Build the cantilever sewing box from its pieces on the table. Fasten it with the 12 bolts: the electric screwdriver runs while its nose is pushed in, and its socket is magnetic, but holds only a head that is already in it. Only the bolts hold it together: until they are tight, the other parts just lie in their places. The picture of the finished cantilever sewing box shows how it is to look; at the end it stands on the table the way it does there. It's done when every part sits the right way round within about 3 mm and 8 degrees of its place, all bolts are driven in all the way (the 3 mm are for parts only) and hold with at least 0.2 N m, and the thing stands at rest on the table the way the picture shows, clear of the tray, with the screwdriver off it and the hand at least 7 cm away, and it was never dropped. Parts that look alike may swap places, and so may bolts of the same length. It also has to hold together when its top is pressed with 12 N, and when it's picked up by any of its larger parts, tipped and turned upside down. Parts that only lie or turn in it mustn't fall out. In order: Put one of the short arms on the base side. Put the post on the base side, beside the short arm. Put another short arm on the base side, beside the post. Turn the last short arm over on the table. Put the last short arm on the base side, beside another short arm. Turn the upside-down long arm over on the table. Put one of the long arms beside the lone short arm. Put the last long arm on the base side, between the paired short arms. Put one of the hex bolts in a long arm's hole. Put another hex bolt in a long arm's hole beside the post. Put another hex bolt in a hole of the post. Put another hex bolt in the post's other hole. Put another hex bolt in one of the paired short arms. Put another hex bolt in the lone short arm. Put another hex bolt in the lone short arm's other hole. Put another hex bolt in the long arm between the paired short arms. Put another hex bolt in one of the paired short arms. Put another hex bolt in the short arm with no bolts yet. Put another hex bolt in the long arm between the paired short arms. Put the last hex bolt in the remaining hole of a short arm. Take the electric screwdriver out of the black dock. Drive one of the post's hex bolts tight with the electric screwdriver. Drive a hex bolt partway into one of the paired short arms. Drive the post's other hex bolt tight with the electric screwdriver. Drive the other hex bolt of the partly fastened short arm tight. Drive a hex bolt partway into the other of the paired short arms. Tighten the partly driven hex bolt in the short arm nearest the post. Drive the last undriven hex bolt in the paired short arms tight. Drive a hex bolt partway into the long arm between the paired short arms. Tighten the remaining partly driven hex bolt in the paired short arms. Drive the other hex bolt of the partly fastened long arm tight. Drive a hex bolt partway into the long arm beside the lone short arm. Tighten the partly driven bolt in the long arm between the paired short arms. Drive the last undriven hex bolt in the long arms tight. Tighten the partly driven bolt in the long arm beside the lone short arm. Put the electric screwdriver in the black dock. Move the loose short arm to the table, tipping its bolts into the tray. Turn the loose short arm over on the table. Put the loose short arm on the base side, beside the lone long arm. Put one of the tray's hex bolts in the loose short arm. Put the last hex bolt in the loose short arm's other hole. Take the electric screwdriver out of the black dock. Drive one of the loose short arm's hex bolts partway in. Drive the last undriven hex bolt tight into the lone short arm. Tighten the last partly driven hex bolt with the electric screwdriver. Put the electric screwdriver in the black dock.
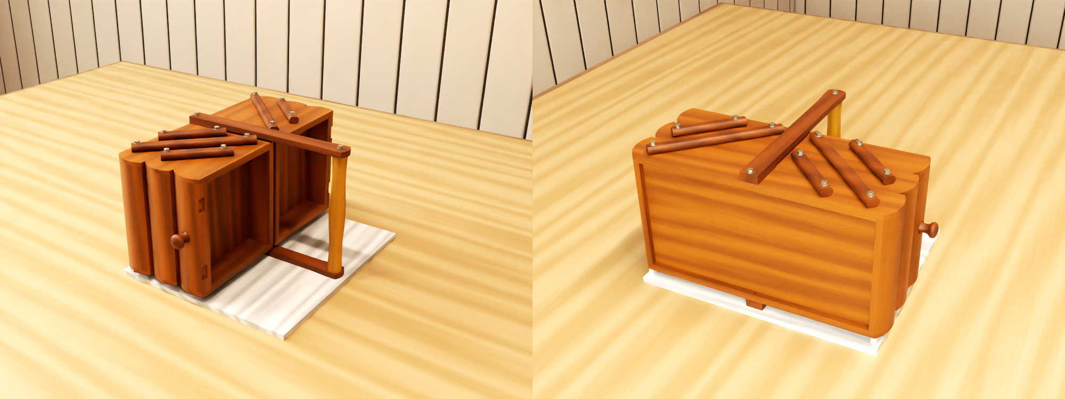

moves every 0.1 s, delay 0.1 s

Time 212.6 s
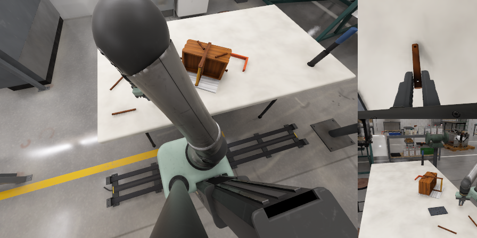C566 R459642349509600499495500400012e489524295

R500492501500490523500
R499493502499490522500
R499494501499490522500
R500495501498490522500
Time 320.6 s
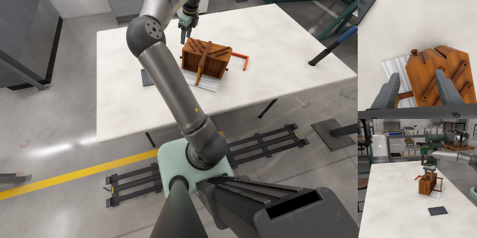C566 R506605416490599505541500591060e478549329

R474501485499469499540
R474502485499470498520
R475504486500470498500
R475504486500469499500e493495486
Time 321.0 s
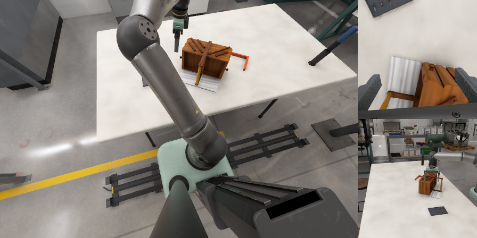C566 R495606410492600500495500600110e476545322

R474505485500469499500
R474506485500470498500
R475505485500470498500
R474506485500469499500
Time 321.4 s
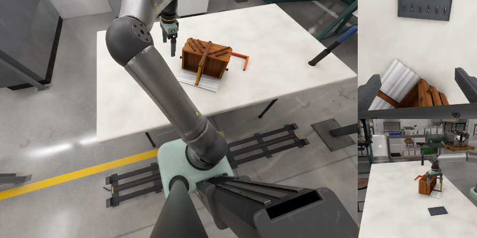C566 R482609402496600496445501584110e473543316

R474507486501470499500e495495485
R475507486501470499500
R475508486501469499500
R476508486501470499500
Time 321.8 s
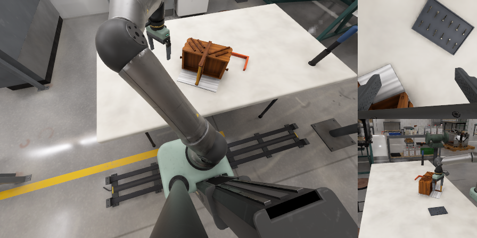C566 R472612397498600497416500554110e472540309

R475509485501470499500e496497487
R475510486501471500500
R477510487501472500500
R479510490501475500500
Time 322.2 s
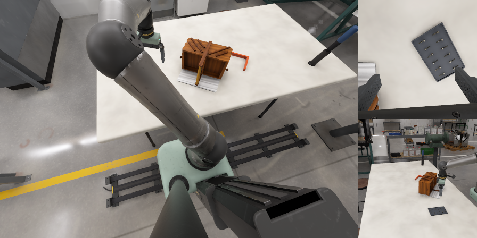C566 R461616390500600498400500508110e471538304

R481510491501478500500
R485510492501482500500
R488510493501486500500e496501495
R491510495501490500500
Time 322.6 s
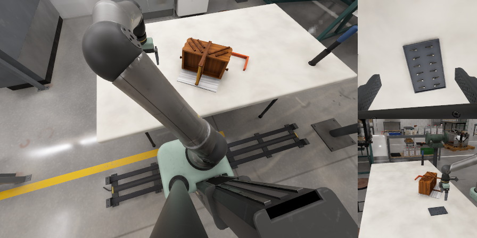C566 R454621387501600500402501482110e470538301

R494509496500494500500
R498506498500497500500
hold
R500500500
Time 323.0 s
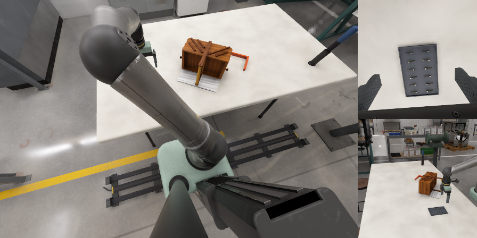C566 R453623386501600500402501478110e470538301

hold
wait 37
R499502502
R498507507
R496514512
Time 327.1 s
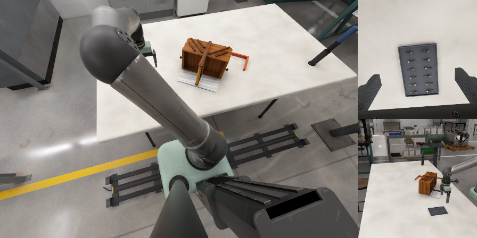C566 R453625388501600500402501478110e469540302

R495522517
R495529520500499501500
R495534519
R496535515e489523518
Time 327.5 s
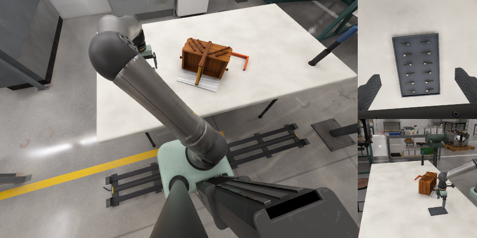C566 R451636395500600500403500477110e465548311

R498534510
R499529506
R500523503
R500519501
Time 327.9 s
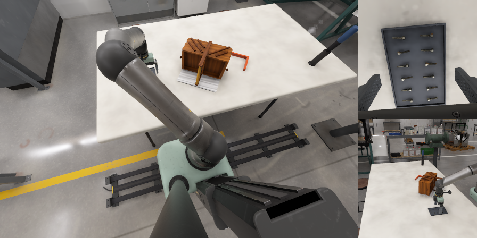C566 R450649398500600500403500477110e462555316

R499513500
R500508500
hold
R500501500
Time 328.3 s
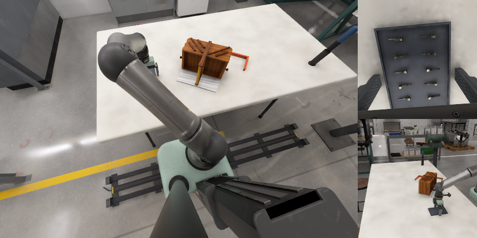C566 R450653398500600500403500477110e462557317

hold
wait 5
R500500500500500500460
R500500500500500500460
R500500500500500500490
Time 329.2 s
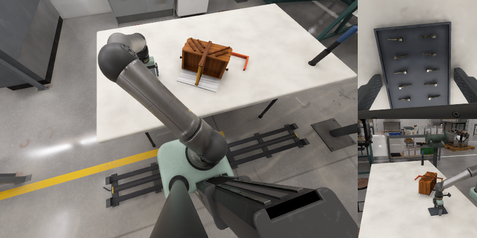C566 R450653398500600500403500477096e462557317

R500500500500500500490
R500500500500500500490
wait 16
R500497500
R500491500
R499486502500498500500
R498485507500493500500
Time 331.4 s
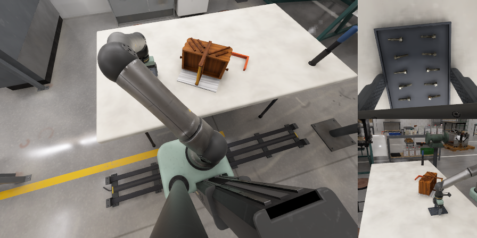C566 R450651398500600500403500476096e462556317

R496487511500488500500
R495491513500486500500e502505509
R495496513500486500500
R496499512501487500500
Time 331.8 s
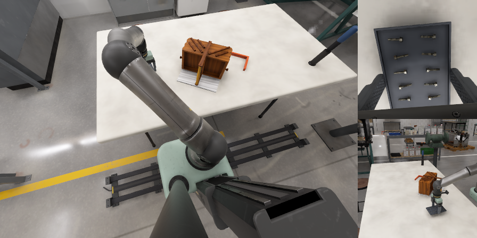C566 R448649404501600499410500457096e463558321

R497501509501490500500
R497506505500494500500
R499509502500497500500
R499506500
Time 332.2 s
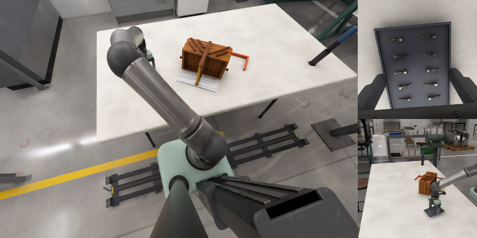C566 R447652406501600500415500447096e464560324

R499502499
hold
R500497500
hold
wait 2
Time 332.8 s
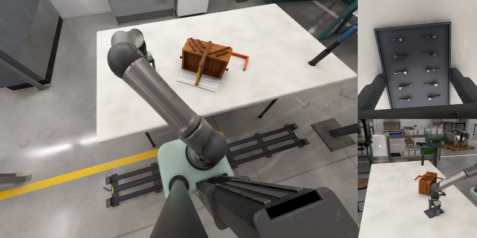C566 R446653406500600500415500447096e463561324

hold
hold
hold
hold
R500498500
hold
R500499500
R500499500500500500500
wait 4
Re507494504
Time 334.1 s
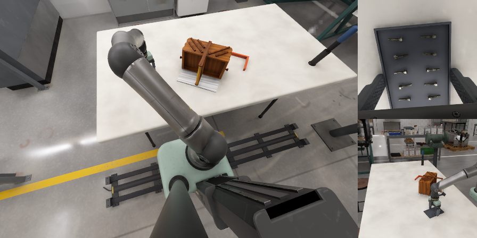C566 R446653406500600500415500447096e463561325

hold
hold
hold
hold
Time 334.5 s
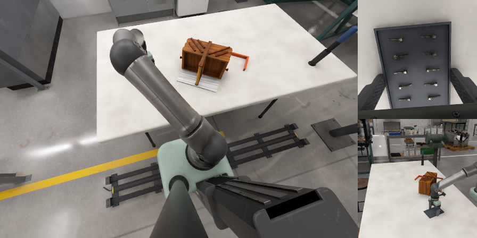C566 R446654407500600500415500447096e465560326

hold
hold
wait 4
R500502499500500500514
hold
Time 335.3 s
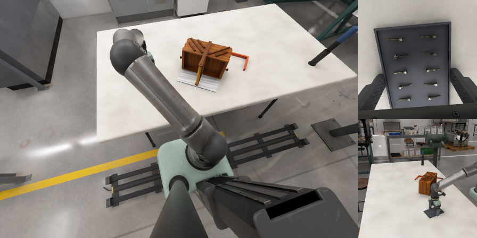C566 R446654407500600500415500447096e465560326

hold
hold
R501501500
hold
hold
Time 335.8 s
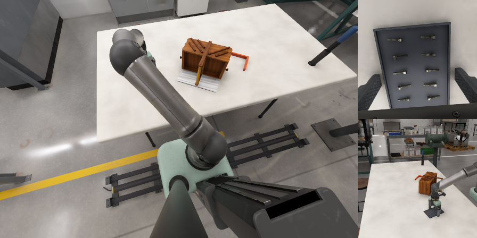C566 R446654406500600500415500447110e465560326

hold
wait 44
R500496500
R500489500
R499486500502505501500
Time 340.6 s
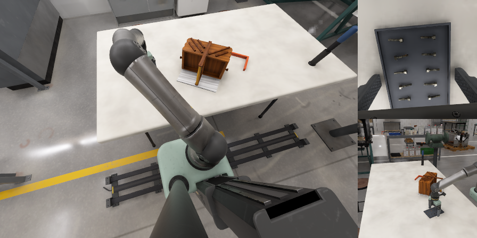C566 R446651406500600500415500447110e466559325

R499489499504511502500
R498492497507517503500
R498495497509522504460
R498496496511525503460
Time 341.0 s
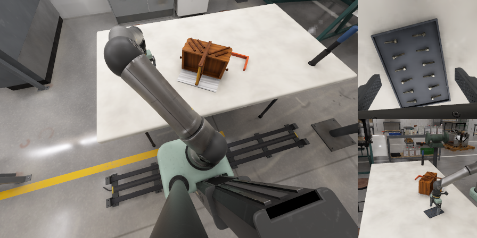C566 R446648405497599510405500469092e465554319

R498497496512527502460
R498497495513528501460e479503467
R499497496513528500460
R500498496513528498482
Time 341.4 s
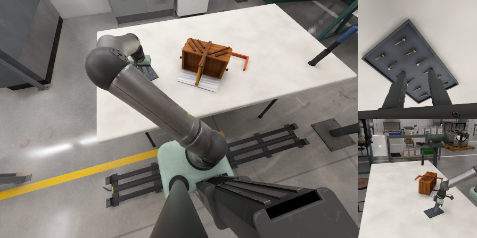C566 R445647403503596529401500511021e457554305

R501498495513528497500
R501498494512528495500
R501498494511529494500
R501499494511528493500e474547479
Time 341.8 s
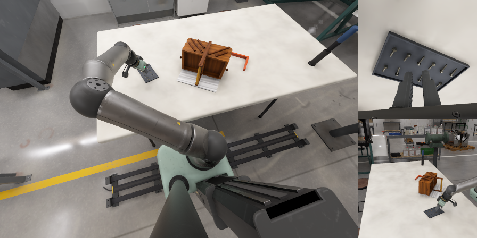C566 R445646401525588540415500552013e444568292

R502498493510526492500
R502499493508523492500
R503500494506520493500
R502501494505517494500
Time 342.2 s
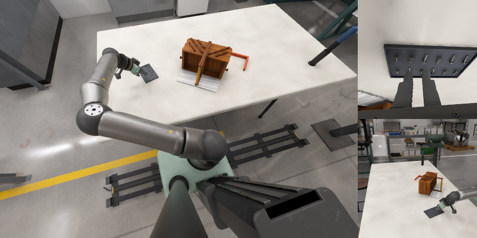C566 R446645398548579538438500579013e438585289

R501501495504515495500
R501503497502510496500
R501507498501505498500
R501506499500502499500
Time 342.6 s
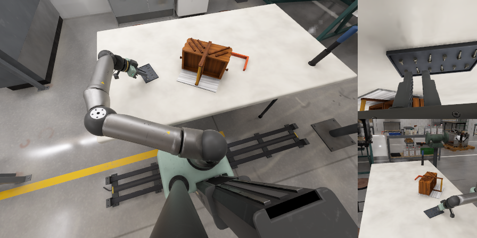C566 R446647396558574532452500588013e437592291

hold
hold
hold
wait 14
R500502500
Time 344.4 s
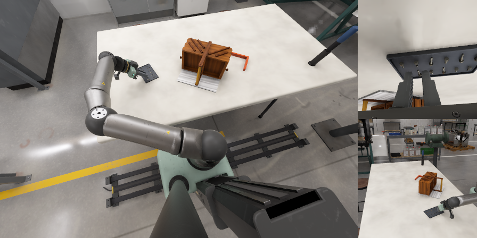C566 R447647396559574532452500588013e437592291

R500504500
R500504500e499506499
R500504500
R500504500
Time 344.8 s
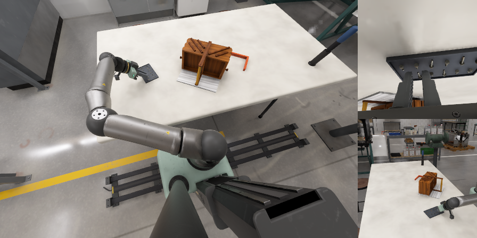C566 R447649396559574532452500588013e436594291

R500504501
R500504500
R500503500
R500502500
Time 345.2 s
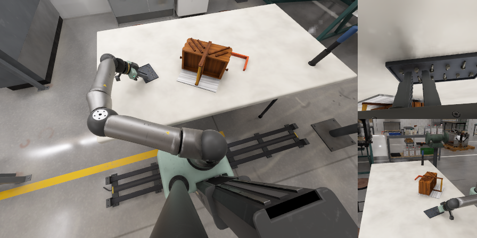C566 R447651397559574532452500588013e436595291

R500502500
hold
R500501500
R500501500
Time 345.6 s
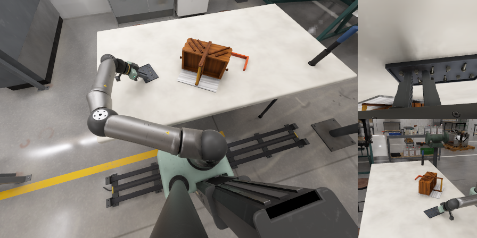C566 R447651397559574532452500588013e436595291

R499501500
R499501500
R500501500
R500501500
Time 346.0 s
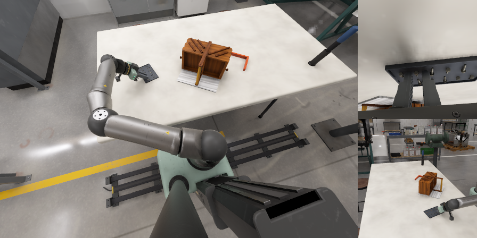C566 R446652397559574532452500588013e436596291

R500501500
R500501500
hold
R500502500
hold
R500500500
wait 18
R500500500500500500487
hold
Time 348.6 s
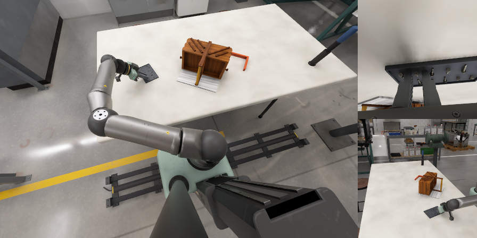C566 R446652397559574532452500588006e436596291

hold
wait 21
R500496500
R500489500
R502481500
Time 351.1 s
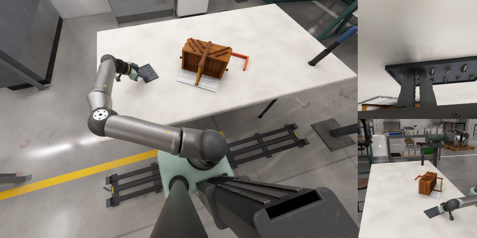C566 R446650397559574532452500588006e436594291

R504476500500501501500
R510471499499504503500
R518467499498507505500
R526467500497509508500
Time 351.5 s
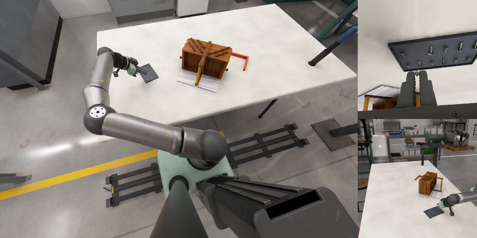C566 R451637396557577528457499590006e438585292

R531469501496511510500e512470514
R536473502496513511500
R539477502496514511500
R541478502497514512500
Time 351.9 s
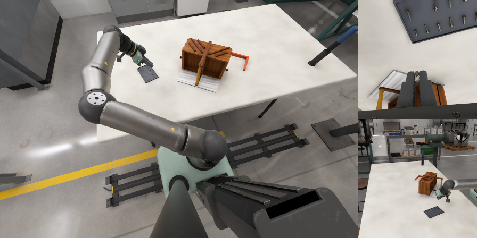C566 R464626397549586515472499596006e445571299

R541480502498514513500
R540481503498515513500
R540481504499515513500e523477521
R540483504500515514500
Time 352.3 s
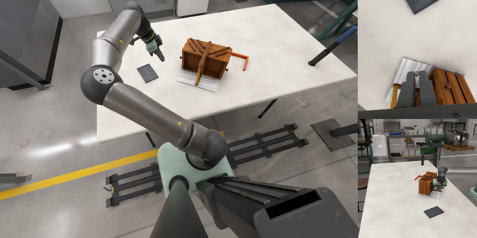C566 R482617398533594503494499600006e454559307

R540484503501516514500
R541485504502516514500
R540486505503516514500e526482518
R541487506503516513500
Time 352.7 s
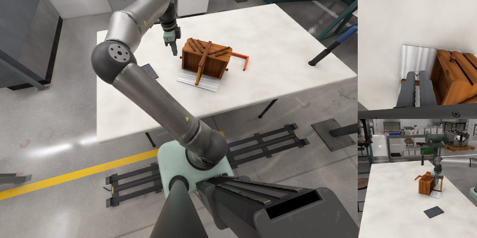C566 R500610400512599499519499598006e466550315

R542488507504516513500
R543489506506516513500
R543490505507516513500e529485512
R544491505507516512500
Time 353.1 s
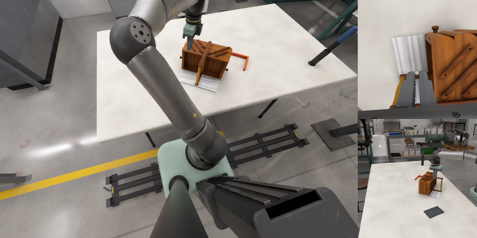C566 R518605403492599506542498591006e479542322

R544492507508516512500
R544492507509516512500e529490512
R546492507509516511500
R547494508510516510500
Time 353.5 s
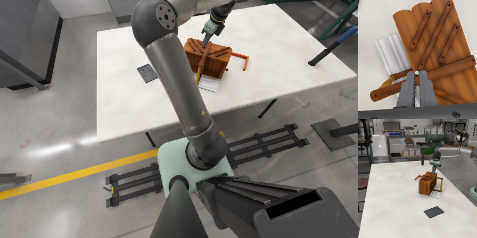C566 R538601406477595522564498577006e492538327

R546496509511517510500
R544498510511516509500e526497511
R544500509511515508500
R539503508510514506500
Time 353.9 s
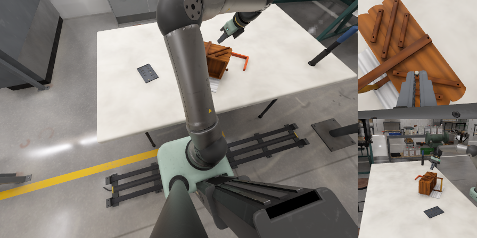C566 R560600410471585545582498556006e505536332

R534505506509512505500e517502508
R526509505507510504500
R520512503506507503500
R511513501504504501500
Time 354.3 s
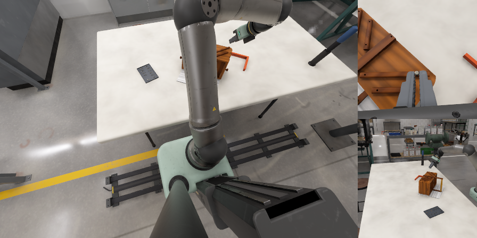C566 R573604413474577558590498543006e511537335

R504513500
R501509500500501500500
hold
hold
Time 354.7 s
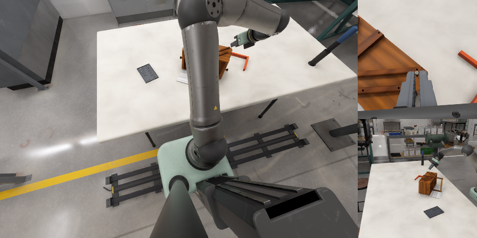C566 R574607413475576560591498541006e512538336

hold
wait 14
R499500501
R499501503
R498502505
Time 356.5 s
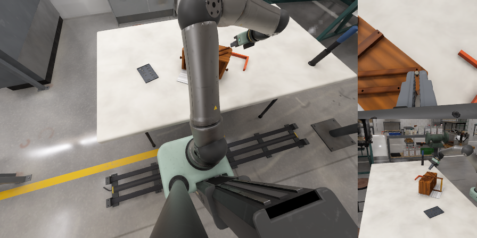C566 R574608413475576560591498541006e512538337

R498503506
R498503505
R499502504
R499502503
